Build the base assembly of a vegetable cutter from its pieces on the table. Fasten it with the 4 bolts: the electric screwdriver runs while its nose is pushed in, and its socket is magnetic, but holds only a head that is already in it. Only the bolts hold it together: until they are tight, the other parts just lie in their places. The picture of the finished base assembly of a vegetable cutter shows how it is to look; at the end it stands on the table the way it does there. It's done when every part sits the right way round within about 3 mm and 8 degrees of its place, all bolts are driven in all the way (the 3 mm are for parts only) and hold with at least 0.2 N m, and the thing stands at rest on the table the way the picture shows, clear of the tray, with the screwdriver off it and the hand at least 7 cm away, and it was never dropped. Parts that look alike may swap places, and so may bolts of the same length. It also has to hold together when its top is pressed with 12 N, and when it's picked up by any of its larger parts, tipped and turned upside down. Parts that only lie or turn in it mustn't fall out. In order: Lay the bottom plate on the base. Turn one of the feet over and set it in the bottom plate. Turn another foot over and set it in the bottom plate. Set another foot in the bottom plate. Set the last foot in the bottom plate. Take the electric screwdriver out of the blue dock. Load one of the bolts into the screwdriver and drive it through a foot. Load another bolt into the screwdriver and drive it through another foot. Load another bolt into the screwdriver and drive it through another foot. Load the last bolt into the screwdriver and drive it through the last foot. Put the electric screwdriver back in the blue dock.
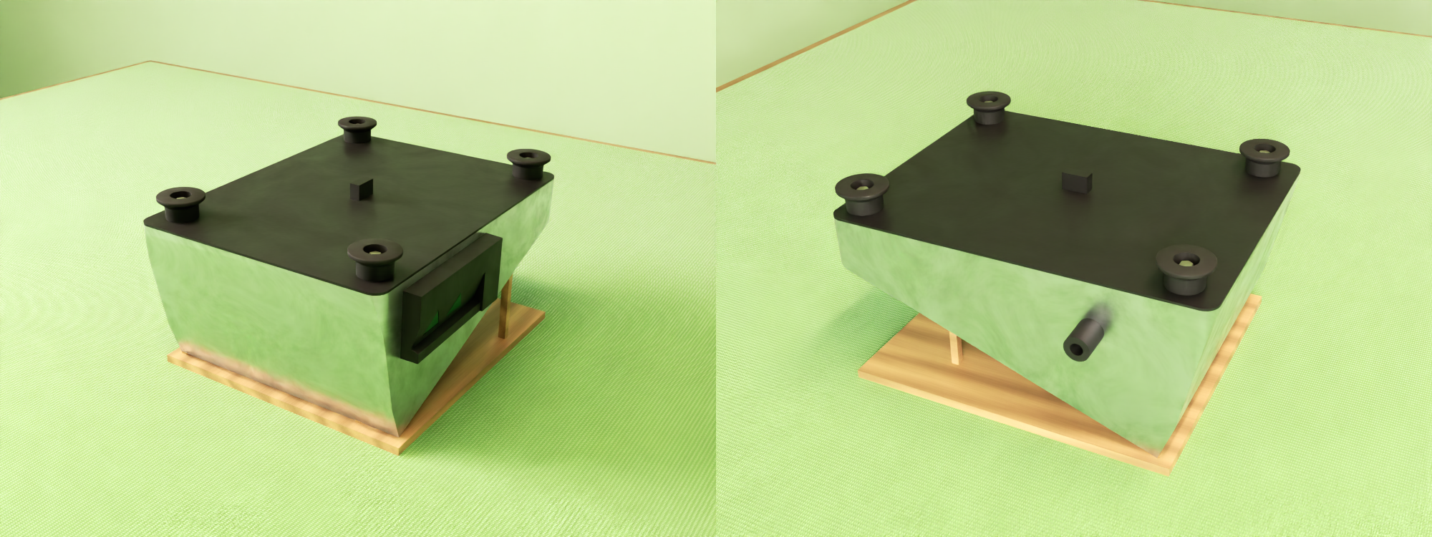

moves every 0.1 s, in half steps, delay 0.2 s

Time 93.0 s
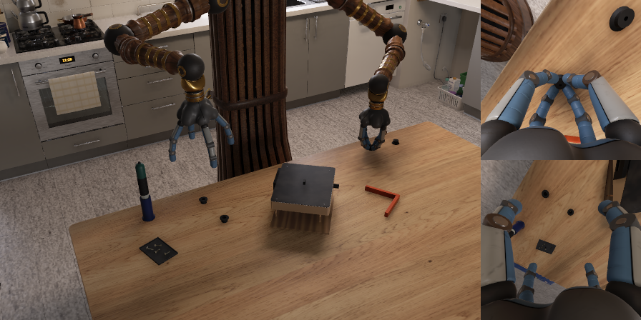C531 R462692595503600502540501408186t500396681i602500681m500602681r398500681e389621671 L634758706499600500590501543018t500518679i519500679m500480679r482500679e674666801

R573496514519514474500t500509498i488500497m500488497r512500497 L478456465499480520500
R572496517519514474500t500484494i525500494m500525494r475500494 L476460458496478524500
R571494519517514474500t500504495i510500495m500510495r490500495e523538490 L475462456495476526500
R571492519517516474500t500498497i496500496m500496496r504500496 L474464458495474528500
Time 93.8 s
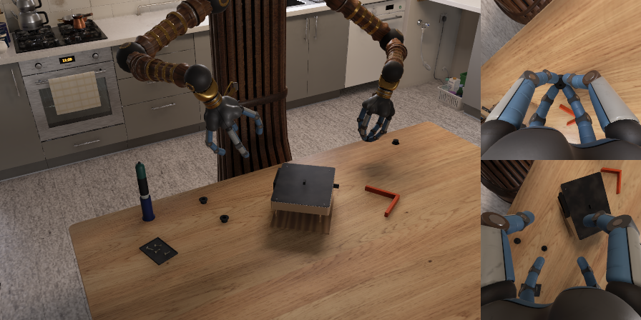C531 R495690603542587524522516404128t500421679i569500679m500569679r431500679e399637667 L624738690471595491569528567018t500518679i519500679m500480679r482500679e669672798

R574496518519512474500t500511500i488500500m500488500r512500500 L474462458497476528500
R574494518521512475500t500512500i488500500m500488500r512500500 L472462459500476529500
R576492518523510475500t500512500i488500500m500488500r512500500e539546494 L472462459502478530500e484518475
R577494521525508476500t500512500i487500500m500487500r513500500 L470462459502482530500
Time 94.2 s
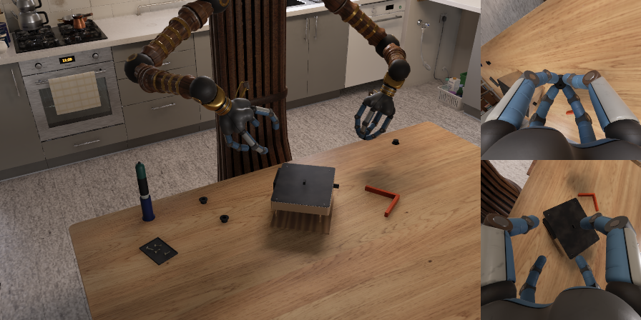C531 R512689606561573531516527405109t500433679i561500679m500561679r439500679e405648667 L618730680455587482549541577018t500518679i519500679m500480679r482500679e665678796

R575494520527508476500t500513500i489500500m500489500r511500500 L472462457502482530500
R578494519527508476500t500513500i494500500m500494500r506500500e549544495 L472462457504480530500
R578496517525506478500t500506500i494500500m500494500r506500500 L476462458504480532500
R580498519525506478500t500506500i495500500m500495500r505500500 L476462458504482532500
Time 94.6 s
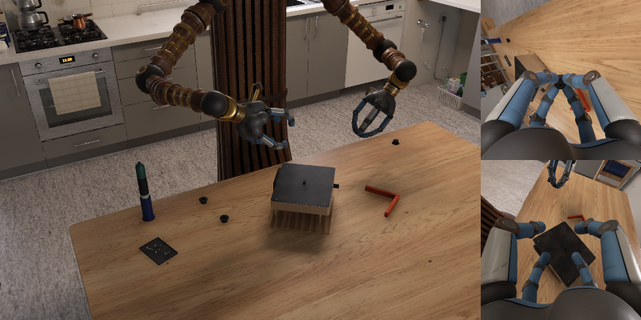C531 R529687611575554539516543411079t500449679i547500679m500547679r453500679e414658666 L611721669440576476526547584018t500518679i519500679m500480679r482500679e661682790

R579498521527508476500i497500499m500497499r503500499 L474462458506482531500
R576498518525508476500t500509497i489500496m500489496r511500496e554548506 L470464459506482531500
R572500515525506478500t500516494i479500491m500479491r521500491 L469466461506484533500
R569500514524506480500t500521491i471500487m500471487r529500487 L469468461506484533500e478514473
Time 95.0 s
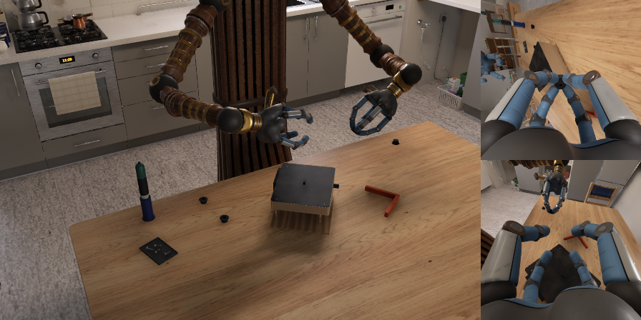C531 R545686614583535544519556419065t500457679i542500679m500542679r458500679e425669667 L606713660429564471506547588018t500518679i519500679m500480679r482500679e657685784

R560498514522506481500t500517493i477500489m500477489r523500489 L470468459508486533500
R550498514517506484500t500513495i482500492m500482492r518500492 L470466457510490534500
R536498512514506487500t500486508i520500511m500520511r480500511 L468464456510492534500
R525498509508504492500t500483509m500523513 L468462458511492534500
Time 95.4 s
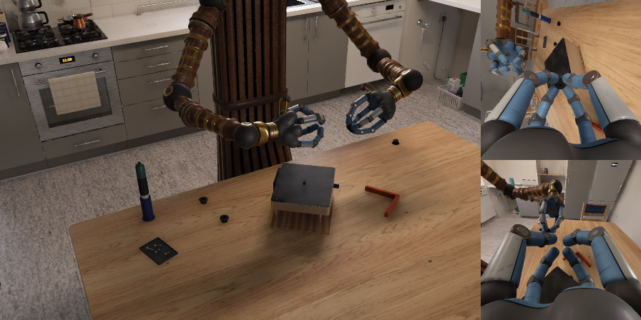C531 R561685617588513545526567430022t500476672i519500669m500519669r481500669e436678669 L599705650419547465484540590018t500518679i519500679m500480679r482500679e652688778

R513500506505502495500 L469464461512492532500
R505500505r491500504 L474464460510492532500
R501498504 L474466460510492534500e480504466
L473468462510492532500
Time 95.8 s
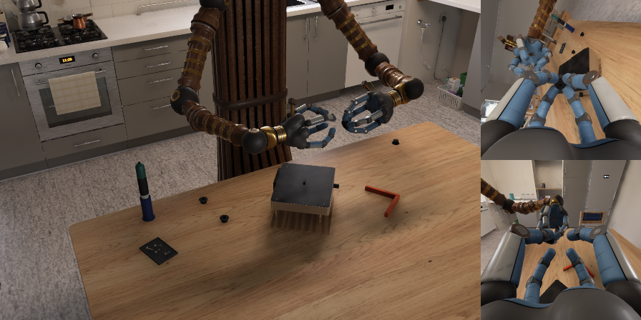C531 R569685619590501543530571436046t500466678i532500678m500532678r468500678e441682671 L591696639411526464469523592018t500518679i519500679m500480679r482500679e648689769

L476470465509492527500
L479472471508494525500
L485480479505494518500
L489488487503496511500
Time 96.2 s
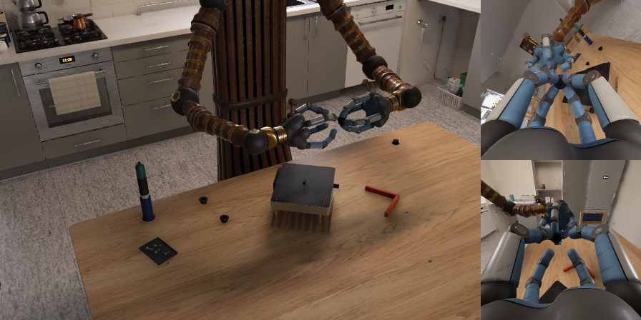C531 R569685619590500543530571436049t500465679i535500678m500534679r465500679e441682672 L585688630409509460461507592018t500518679i519500679m500480679r482500679e643690762

L495492495500498506500
L498496499499498504500
hold
hold
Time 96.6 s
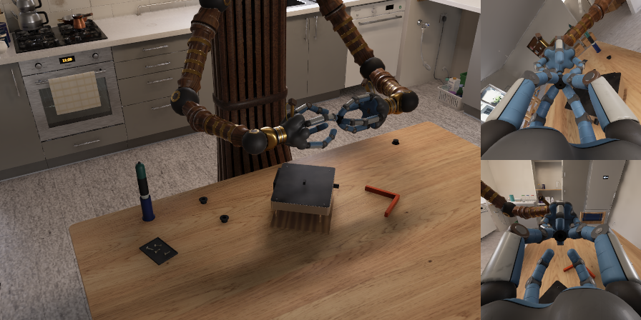C531 R569685619590500543530571436049t500465679i535500678m500534679r465500679e441682672 L583685626409501459459500591018t500518679i519500679m500480679r482500679e641691760

hold
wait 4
R505498505
R516498509e508496492
R527500514
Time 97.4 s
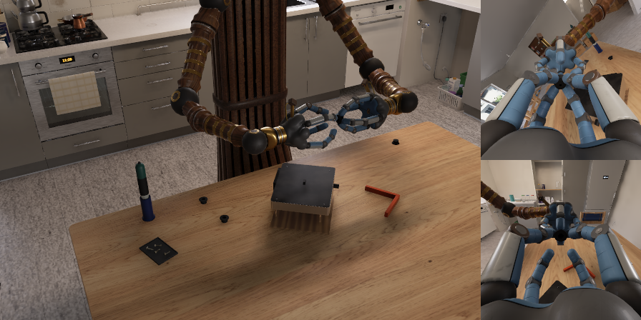C531 R569685619590500543530571436049t500465679i535500678m500534679r465500679e441682672 L583685626409500458458500591018t500518679i519500679m500480679r482500679e640692760

R531500517
R529498516
R523498515
R516500510
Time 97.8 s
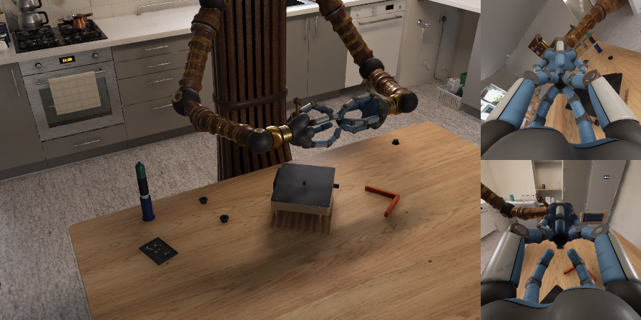C531 R574685621590500543530571436050t500465679i535500678m500534679r465500679e443683671 L583685626409500458458500591018t500518679i519500679m500480679r482500679e640692760

R509500506
hold
hold
Rt500505500i496500501m500495500r506500500
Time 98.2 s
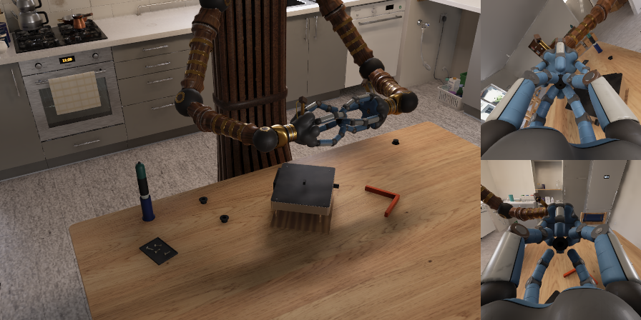C531 R578685623590501543530571436050t500465679i535500678m500534679r465500679e445684671 L583685626409500458458500591018t500518679i519500679m500480679r482500679e640692760

hold
Rt500505500i496500500m500495500r506500500
Rt500505500i494500500m500495500r506500500
Rt500505500i494500500m500495500r506500500
